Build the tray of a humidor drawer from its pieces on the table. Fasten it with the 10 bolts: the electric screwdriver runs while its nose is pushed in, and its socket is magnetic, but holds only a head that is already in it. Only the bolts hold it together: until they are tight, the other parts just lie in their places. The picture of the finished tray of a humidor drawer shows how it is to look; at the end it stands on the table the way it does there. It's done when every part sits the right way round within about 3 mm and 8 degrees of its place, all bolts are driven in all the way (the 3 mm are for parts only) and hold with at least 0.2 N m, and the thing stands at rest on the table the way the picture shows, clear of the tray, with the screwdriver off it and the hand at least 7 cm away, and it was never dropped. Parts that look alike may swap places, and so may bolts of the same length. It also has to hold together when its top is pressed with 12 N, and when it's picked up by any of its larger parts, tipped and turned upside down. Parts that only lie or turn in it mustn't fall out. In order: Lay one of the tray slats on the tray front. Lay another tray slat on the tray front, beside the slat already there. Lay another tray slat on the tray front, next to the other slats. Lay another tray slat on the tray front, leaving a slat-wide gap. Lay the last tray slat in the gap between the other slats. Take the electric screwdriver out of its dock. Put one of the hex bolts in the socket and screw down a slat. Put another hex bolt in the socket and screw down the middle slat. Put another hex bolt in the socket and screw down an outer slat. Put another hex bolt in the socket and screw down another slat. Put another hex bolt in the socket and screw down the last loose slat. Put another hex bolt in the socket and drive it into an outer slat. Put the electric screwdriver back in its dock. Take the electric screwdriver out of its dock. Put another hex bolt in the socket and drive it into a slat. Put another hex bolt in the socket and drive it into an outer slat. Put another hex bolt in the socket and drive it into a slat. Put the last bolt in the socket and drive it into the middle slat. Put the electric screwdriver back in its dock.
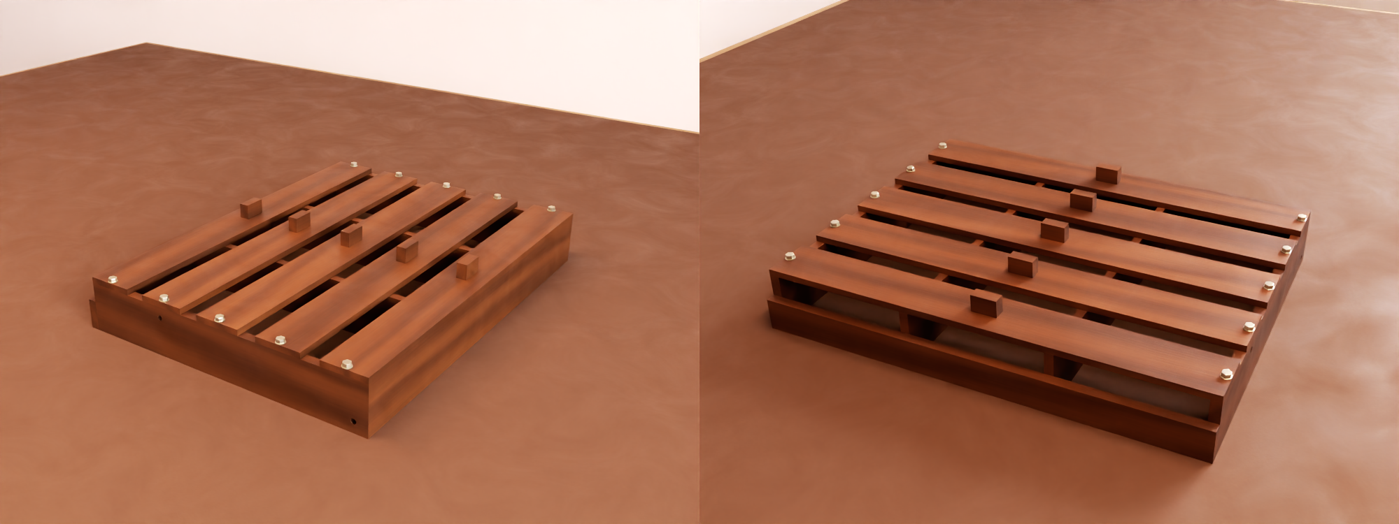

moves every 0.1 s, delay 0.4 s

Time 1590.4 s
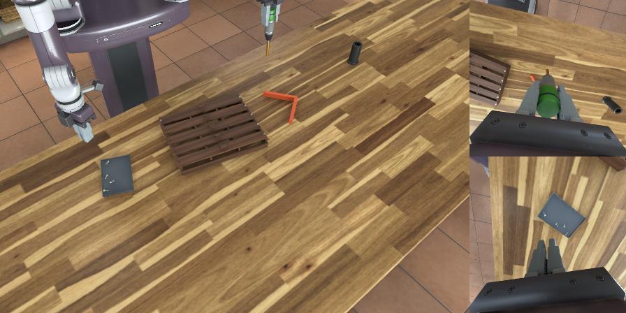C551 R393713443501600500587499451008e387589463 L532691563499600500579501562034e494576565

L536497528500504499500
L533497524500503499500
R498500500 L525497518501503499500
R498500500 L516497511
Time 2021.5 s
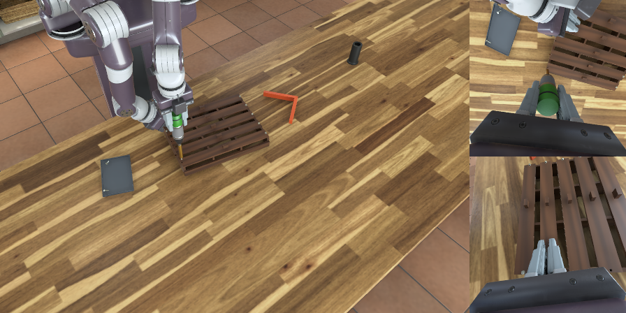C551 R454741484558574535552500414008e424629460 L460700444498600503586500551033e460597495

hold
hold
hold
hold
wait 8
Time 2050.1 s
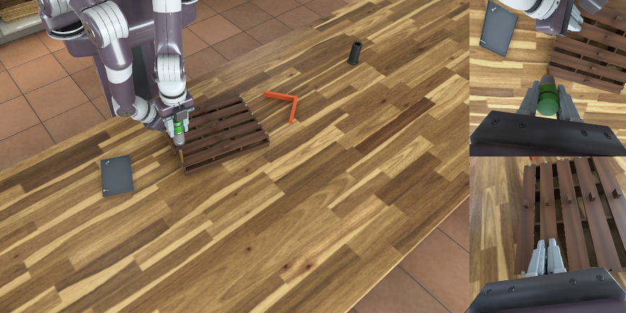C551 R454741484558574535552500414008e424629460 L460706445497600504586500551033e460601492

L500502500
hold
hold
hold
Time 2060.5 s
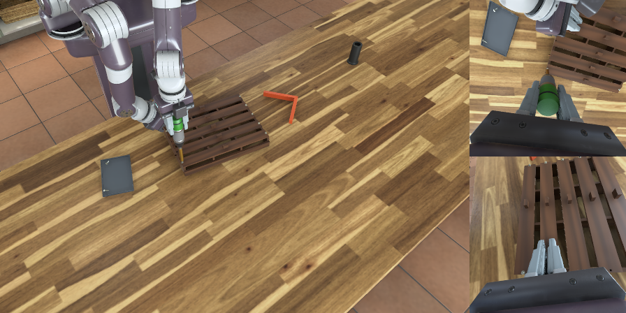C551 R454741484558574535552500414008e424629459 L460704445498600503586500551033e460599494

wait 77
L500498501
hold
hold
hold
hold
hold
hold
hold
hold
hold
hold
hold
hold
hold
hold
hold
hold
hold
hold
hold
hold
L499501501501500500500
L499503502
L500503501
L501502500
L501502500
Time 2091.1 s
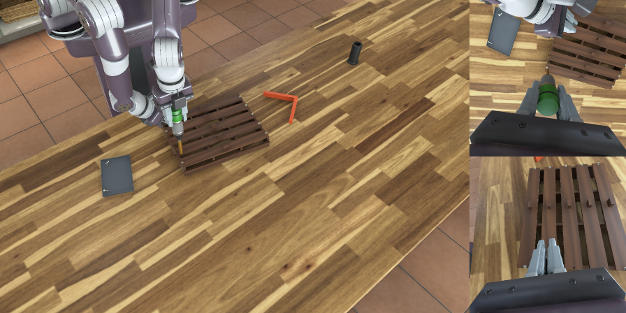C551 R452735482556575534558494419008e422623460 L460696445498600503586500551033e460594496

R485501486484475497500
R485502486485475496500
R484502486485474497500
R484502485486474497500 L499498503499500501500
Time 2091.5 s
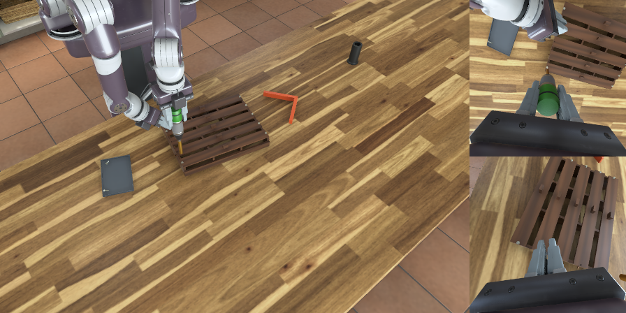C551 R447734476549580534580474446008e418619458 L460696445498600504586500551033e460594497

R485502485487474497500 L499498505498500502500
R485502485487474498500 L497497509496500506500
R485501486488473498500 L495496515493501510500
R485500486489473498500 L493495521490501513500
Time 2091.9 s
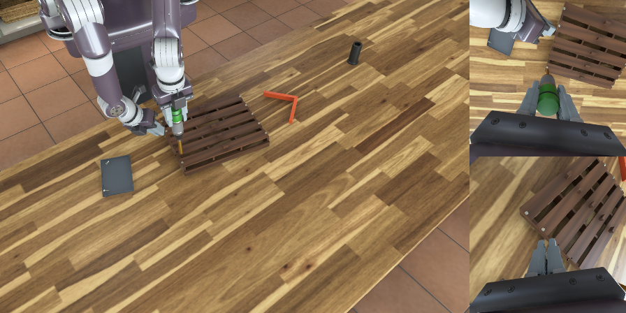C551 R441735470542585533591462481008e413617456 L460696445498600504586500551033e460594497

R484500486489473498500 L492495524489501514500
R484501485489472497500 L490497523488501516500
R485501484490471497500 L490499522488501516500
R484501483489469498500 L490501522487501515500
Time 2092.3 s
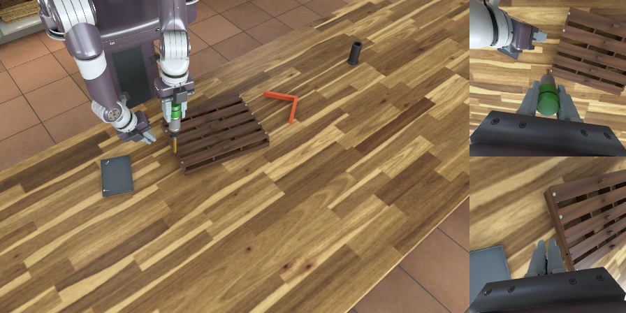C551 R433736463532589532585458531008e410616454 L458695449487599495585514550033e462590500

R483501481487466497492 L488502523487502515500
R481501480486462496500 L487503523487502515500
R478500478485458497500e493497495 L488504521488501515500
R477501476484456498500 L491505517490501512500
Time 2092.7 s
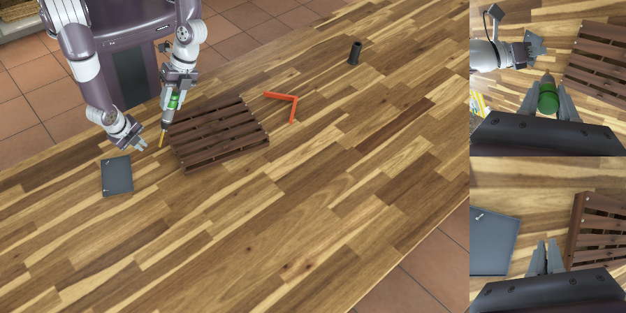C551 R427736455524593529562462569008e407615452 L454695458465591477580541544033e466585509

R478501475485455498500 L494503511493501508500
R478501474486454500500 L496500506496500505500
R477501474487454502500 L498500503498500502500
R478502477489457503500
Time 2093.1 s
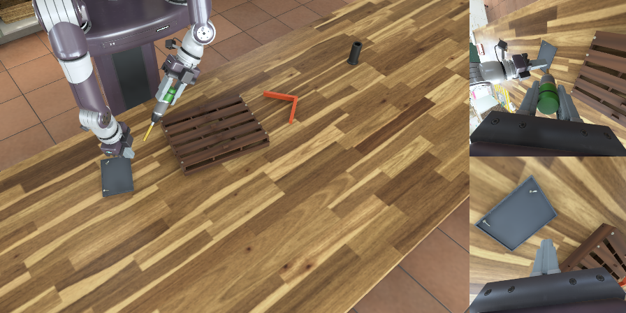C551 R418737446515597520509478597000e403614450 L449697467447576462569564532033e470590518

R478504481491460503500
R484509487493469503500
R491515492495482503500
R497515496497492502500
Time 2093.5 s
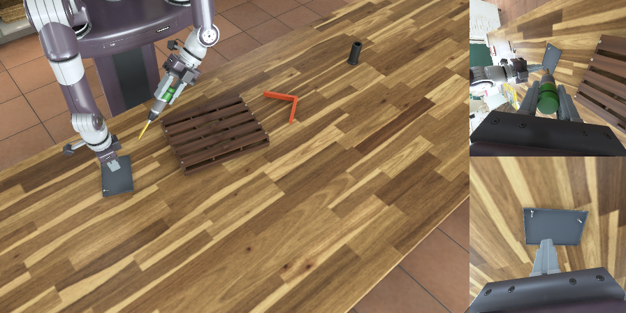C551 R409738434506600508445497583000e399614449 L447698469443571459566570528033e472594519

R499512498
R500507500
R500502501
hold
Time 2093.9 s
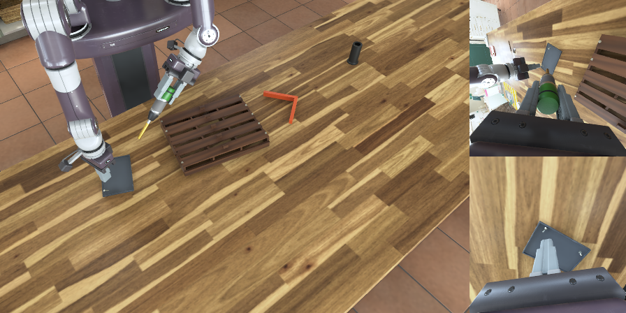C551 R403743428500600501417500556000e397618447 L447698469443571459566569529033e472594519

R500499501500500500500
R500499501
hold
hold
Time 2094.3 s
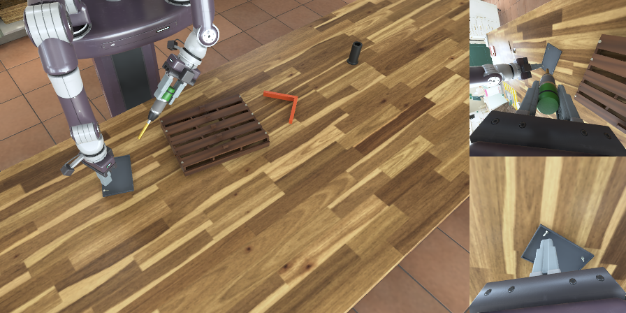C551 R403746428500600500417500555000e397621446 L447698469443571459566569529033e472594519

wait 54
R498500498
R496502495
R493505491
R490506488
R489507487
R491507489
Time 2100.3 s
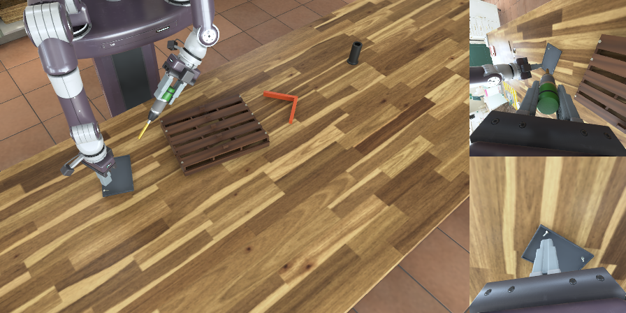C551 R403746427500600500417500555000e397621446 L447698469443571459566569529033e472594519

R494507493
R498506498
R500504500
R501501501
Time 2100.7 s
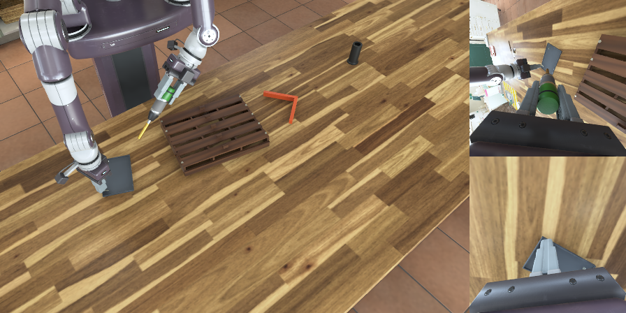C551 R399749422500600500417500555000e394625443 L447698469443571459566569529033e472594519

R502499504
R504498506
R504498506
R504498506
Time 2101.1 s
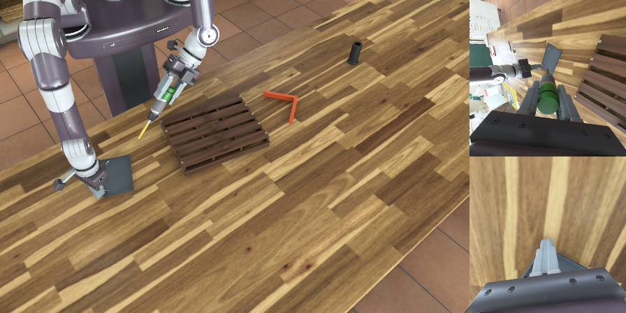C551 R397752420500600500417500555000e392629442 L447698469443571459566569529033e472594519

R503499505
R501499504
hold
hold
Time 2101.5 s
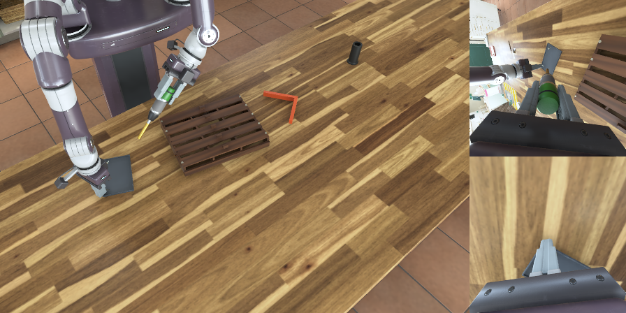C551 R399752421500600500417500555000e394628443 L447698469443571459566569529033e472594519

hold
hold
hold
hold
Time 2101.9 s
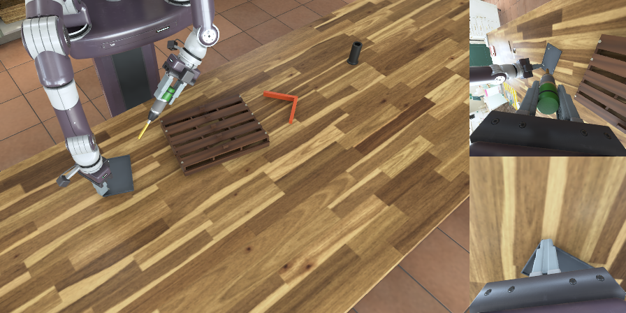C551 R399752423500600500417500555000e394628443 L447698469443571459566569529033e472594519

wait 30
R500496501
R499493501500502500500
R500491500500508500500
R502490500500515500514
R505491502500526500510
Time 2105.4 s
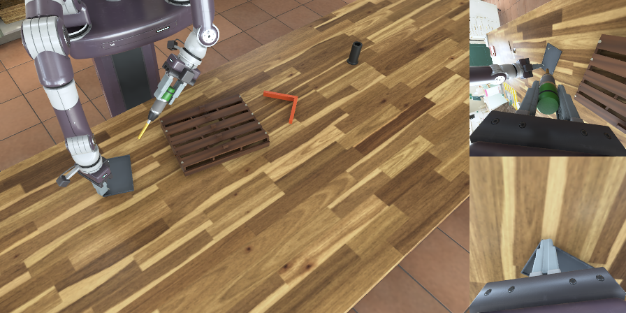C551 R399752423500600500417500555000e394628443 L447698469443571459566569529033e472594519

R508493504500536500500
R510495505499542500500
R510495505500544500500
R509495505500542500500
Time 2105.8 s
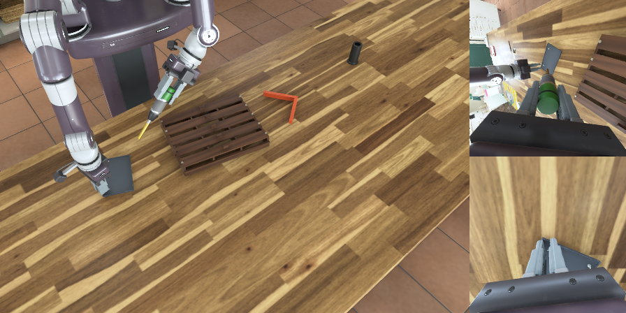C551 R400748422500600500424500565012e394625443 L447698469443571459566569529033e472594519

R509496505500539500500
R507497504500530500500
R504498503500519500500
R502498502500509500500
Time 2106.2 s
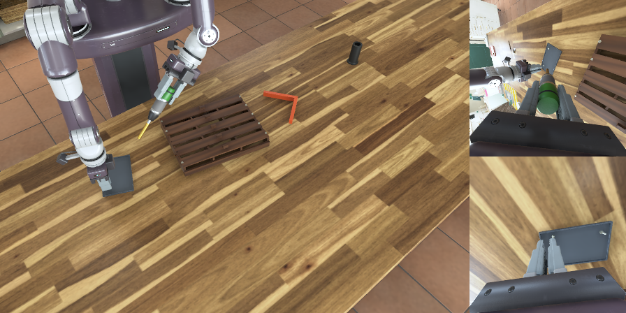C551 R404746424500600500481500598010e397623445 L447698469443571459566569529033e472594519

R501499501500503500500
hold
hold
hold
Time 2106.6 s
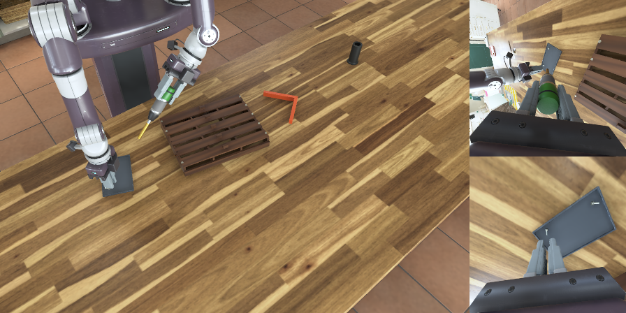C551 R406745425500600499519501598010e399621446 L447698469443571459566569529033e472594519

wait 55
R499501501500501500497
R498505502500504500500
R498509502500506499500
R498512502500507499500
R498511501500506500500
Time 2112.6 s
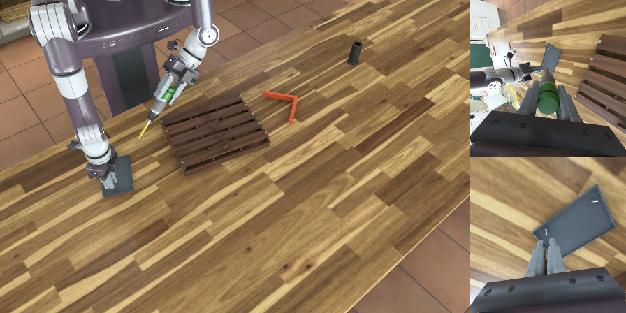C551 R407745425500600500520500598010e400622446 L447698469443571459566569529033e472594519

R498508501500504500500
R497504502500499500500
R496501503499492500500
R496499504499488500500
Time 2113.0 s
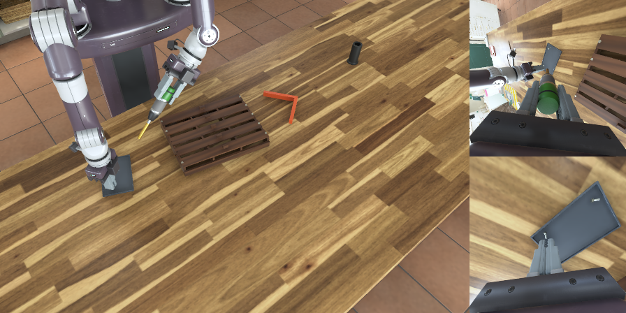C551 R406749426501600500528500596004e399625445 L447698469443571459566569529033e472594519

R496498504500486500500
R497498503500488500505
R499499502
hold
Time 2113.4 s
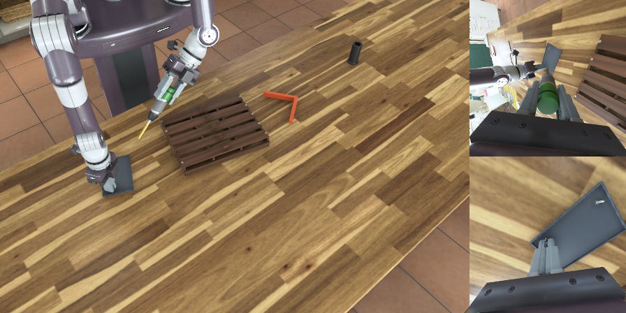C551 R405752426500600500526500597004e398627444 L447698469443571459566569529033e472594519

hold
hold
R500501501
R501501501
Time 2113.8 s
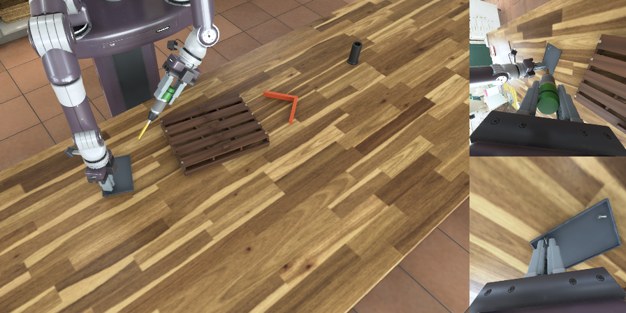C551 R403752427500600500511500599008e398627444 L447698469443571459566569529033e472594519

R501501501
hold
hold
R500499501500500500503
R500499501500500500503
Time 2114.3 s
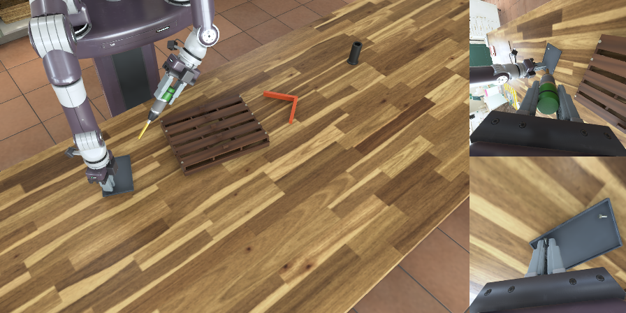C551 R404752427500600500511500599008e398628444 L447698469443571459566569529033e472594519

R500499500500500500495
hold
hold
R499499502
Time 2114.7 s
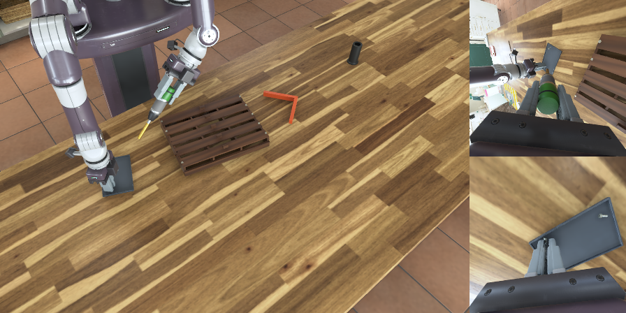C551 R404753427500600500511500599011e398628444 L447698469443571459566569529033e472594519

R498499502
R498500502
R498501501
R499501501
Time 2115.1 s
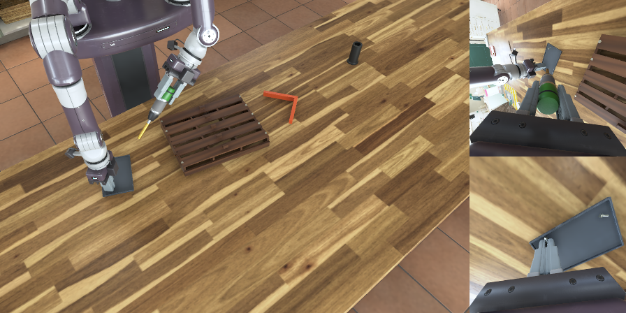C551 R404753427500600500511500599003e398628444 L447698469443571459566569529033e472594519

hold
R500500501500500500495
hold
hold
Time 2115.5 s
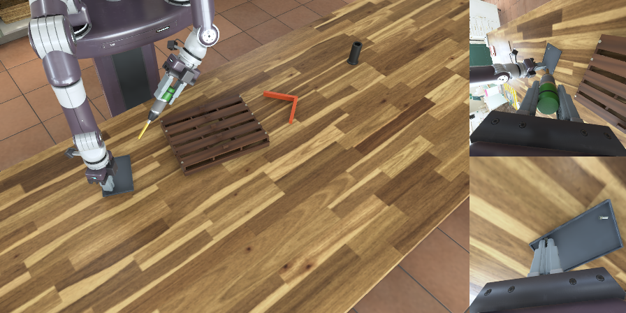C551 R403753427500600500511500599003e397628444 L447698469443571459566569529033e472594519

hold
hold
hold
hold
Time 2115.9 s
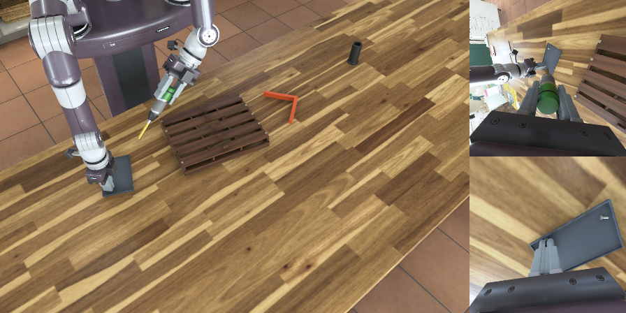C551 R403753427500600500511500599002e397628444 L447698469443571459566569529033e472594519

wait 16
R500497501 L496499499
R500492501 L490501496499500501500
R500485500500501500500 L483504492
R500478501500504499500 L476508488
R502477503502512497500 L478509488
R504482506504523494500 L485507491
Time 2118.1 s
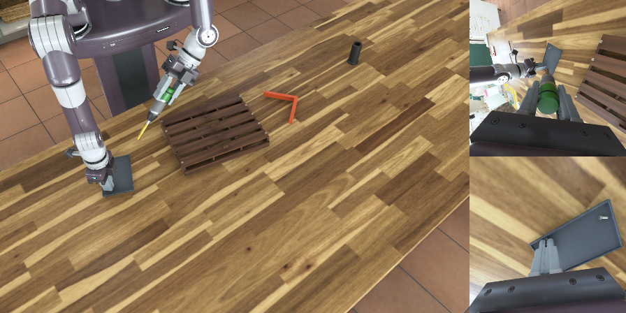C551 R403752427500600500511500599002e397628444 L446698468443571459566570529033e472594519

R505488508506533492500 L494503496
R507492510508541491500 L498500500
R508494512510544491500
R507494512512545491500
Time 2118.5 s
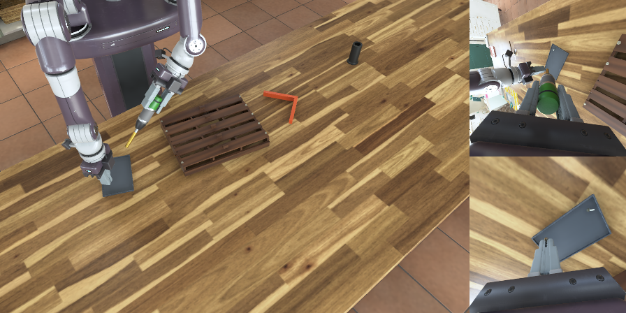C551 R403744427503600501524498597002e396621446 L437702463443571459566570528033e467598515

R507493512515545491500
R507493512517544492500
R506494512518543493500
R506494512520542494500
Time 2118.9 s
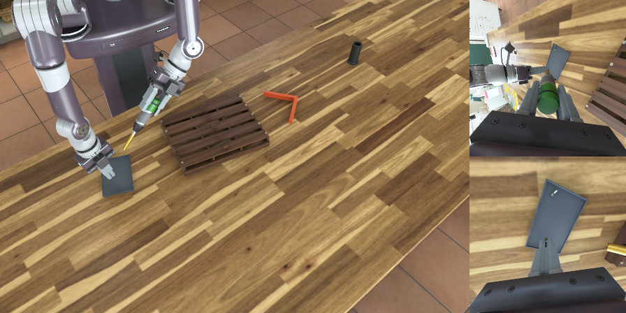C551 R406741431518598507574481565002e392618448 L436703462443571459566570528033e465599514

R506493512522542494500
R506493512523541495500
R506493511524538496500
R505493511525535497500
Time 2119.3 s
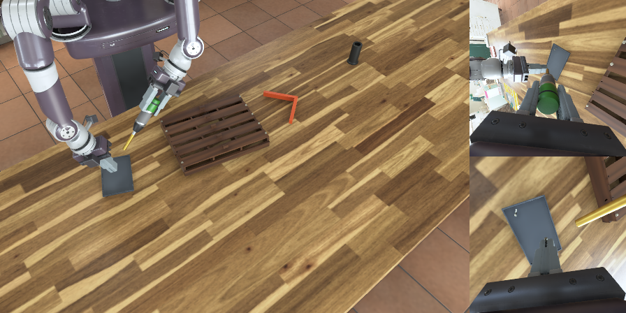C551 R409739436535592514593464500002e386618447 L436703462443571459566570528033e466599514

R504494509522529497500
R503496507516520498500
R502497504510511499500
hold
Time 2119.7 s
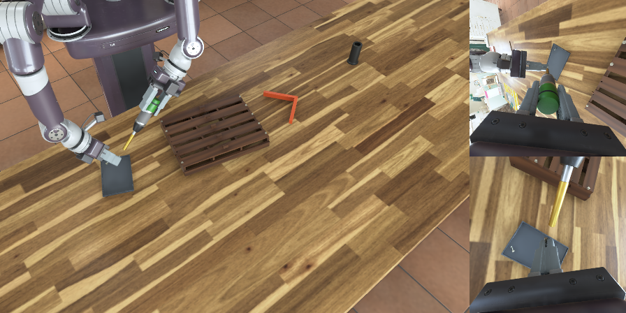C551 R411736441551584519572471436002e381619444 L436703462443571458566570528033e466599514

R501499502500501500500
hold
R500499501500500500500
R500499501
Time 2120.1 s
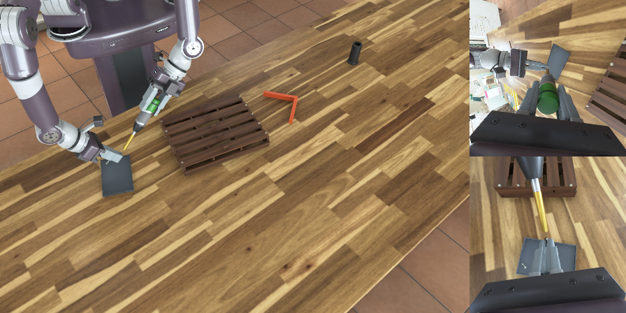C551 R412734443558578523551486415002e378621442 L436703462443571458566570528033e466599514

hold
hold
hold
hold
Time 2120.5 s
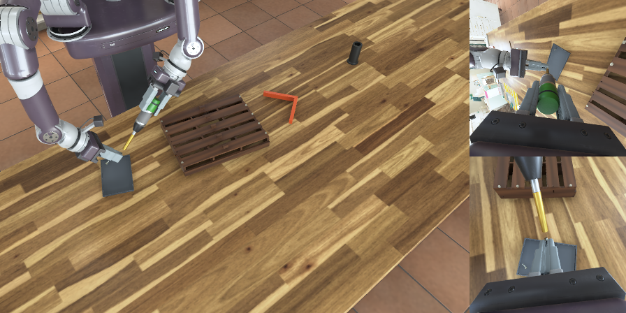C551 R412735443558578522551486415002e378621442 L436703462443571458566570528033e466599514

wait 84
L499500501
L498501500
L497503500
L496504500
R500498501 L496504499
L497503499
L498502500
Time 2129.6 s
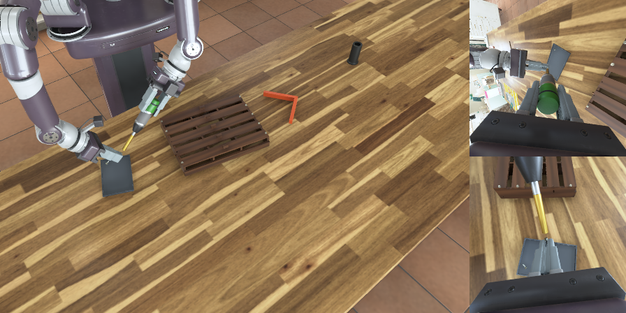C551 R412735443558578522551486415002e378621442 L436704462443571458566570528033e465600513

L497501500
L497502499
L497502499
L497502499
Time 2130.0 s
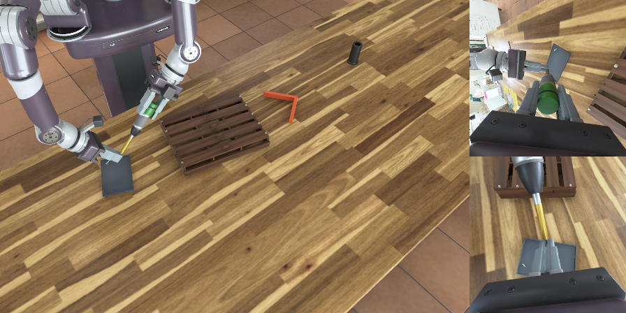C551 R412734442558578522551486415002e378621442 L434706461442570458565570528033e464602512

hold
hold
L499499501
L500499501
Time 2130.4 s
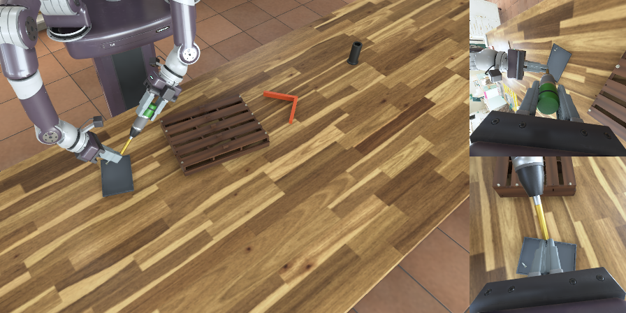C551 R412735442558579522551486415002e378621442 L433707460443571459566570528033e464603512

R502498503 L500499502
L501498502
L501498502
hold
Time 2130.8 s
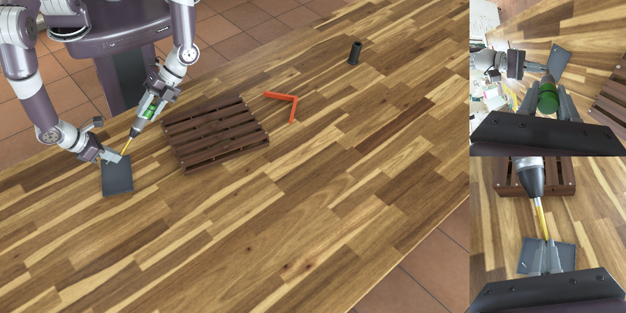C551 R412735442558579522551486415002e378621442 L433707460443571458566570528033e464603511

hold
L500498501
hold
hold
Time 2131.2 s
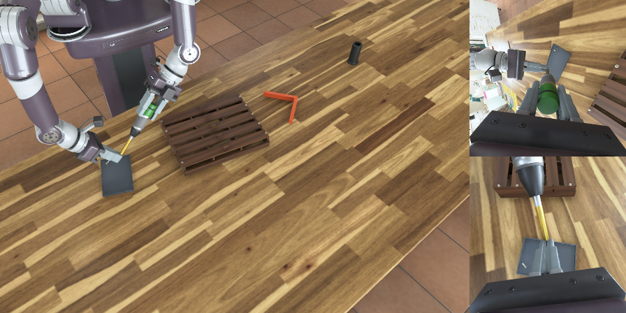C551 R412735442558579522551486415001e378621442 L434707460443571459566570528033e464602512

hold
hold
hold
hold
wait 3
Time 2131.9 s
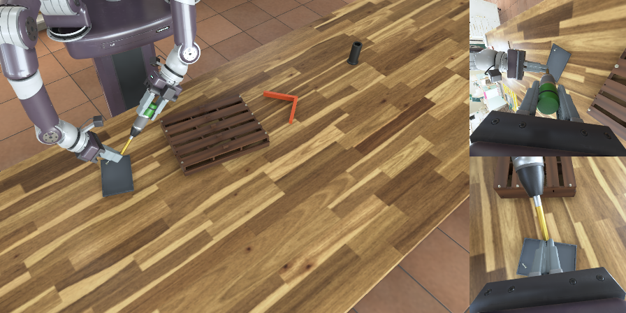C551 R412734443558578522551486415001e378621442 L434707460443571459566570528033e464602512

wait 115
R501499502500500500514
R501499502500500500508
hold
hold
R500498501 L501498502
R498497500 L503496503
R496495499 L505493503501500500500
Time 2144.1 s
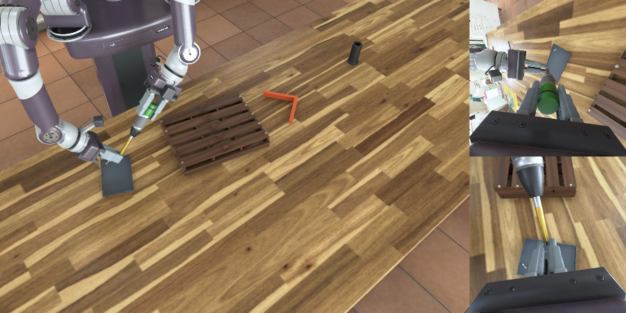C551 R412735443558578522551486415008e378621442 L434707460443571459566570528033e464602512

R494494499 L508489503503500498500
R494495499 L510487501507501496500
R497497500 L510487496511502494500
R502499502 L510488491514502492500
